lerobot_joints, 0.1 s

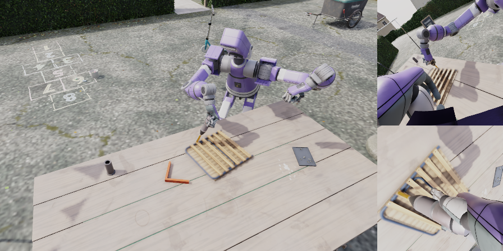R joints 106 14 -50 83 54 -88 -98, 674 -8 176, 85 -5 -52, -37 63 -68, 0, tips 70 93 79, 21 40 86, 5 39 75, -12 43 47. L joints 142 78 -71 85 -56 104 133, 430 390 312, 1 0 -100, -36 93 0, 4, tips 18 -33 107, 18 -61 108, 6 -43 74, -10 -40 66. Torso joints 294. Base. Camera 1641 343 1063, -69 -33 -64, -42 91 -1
{"right_j1.pos": 106.2, "right_j2.pos": 13.9, "right_j3.pos": -49.9, "right_j4.pos": 83.1, "right_j5.pos": 53.5, "right_j6.pos": -87.8, "right_j7.pos": -97.8, "right_grip.pos": 0, "right_thumb_x.pos": 69.9, "right_thumb_y.pos": 93.2, "right_thumb_z.pos": 78.9, "right_index_x.pos": 21.0, "right_index_y.pos": 39.6, "right_index_z.pos": 85.9, "right_middle_x.pos": 4.9, "right_middle_y.pos": 39.0, "right_middle_z.pos": 74.5, "right_ring_x.pos": -12.5, "right_ring_y.pos": 42.6, "right_ring_z.pos": 47.1, "left_j1.pos": 142.1, "left_j2.pos": 78.3, "left_j3.pos": -70.7, "left_j4.pos": 84.7, "left_j5.pos": -56.5, "left_j6.pos": 104.0, "left_j7.pos": 132.8, "left_grip.pos": 4, "left_thumb_x.pos": 17.6, "left_thumb_y.pos": -33.0, "left_thumb_z.pos": 106.5, "left_index_x.pos": 18.3, "left_index_y.pos": -61.3, "left_index_z.pos": 107.9, "left_middle_x.pos": 6.1, "left_middle_y.pos": -43.1, "left_middle_z.pos": 74.3, "left_ring_x.pos": -9.8, "left_ring_y.pos": -40.2, "left_ring_z.pos": 66.0, "t1.pos": 293.6, "forward.pos": 0.0, "left.pos": 0.0, "turn_left.pos": 0.0}

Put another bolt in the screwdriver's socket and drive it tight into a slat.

{"right_j1.pos": 107.2, "right_j2.pos": 12.5, "right_j3.pos": -52.5, "right_j4.pos": 84.3, "right_j5.pos": 50.7, "right_j6.pos": -89.5, "right_j7.pos": -96.4, "right_grip.pos": 0, "right_thumb_x.pos": 64.6, "right_thumb_y.pos": 95.4, "right_thumb_z.pos": 80.7, "right_index_x.pos": 20.9, "right_index_y.pos": 37.5, "right_index_z.pos": 80.1, "right_middle_x.pos": 5.3, "right_middle_y.pos": 40.0, "right_middle_z.pos": 68.2, "right_ring_x.pos": -13.1, "right_ring_y.pos": 45.3, "right_ring_z.pos": 46.4, "left_j1.pos": 142.1, "left_j2.pos": 78.4, "left_j3.pos": -70.7, "left_j4.pos": 84.8, "left_j5.pos": -56.4, "left_j6.pos": 104.0, "left_j7.pos": 132.8, "left_grip.pos": 4, "left_thumb_x.pos": 17.6, "left_thumb_y.pos": -32.8, "left_thumb_z.pos": 106.6, "left_index_x.pos": 18.4, "left_index_y.pos": -61.2, "left_index_z.pos": 107.9, "left_middle_x.pos": 6.1, "left_middle_y.pos": -42.9, "left_middle_z.pos": 74.1, "left_ring_x.pos": -9.8, "left_ring_y.pos": -40.2, "left_ring_z.pos": 66.1, "t1.pos": 293.6, "forward.pos": 0.1, "left.pos": 0.0, "turn_left.pos": 0.0}
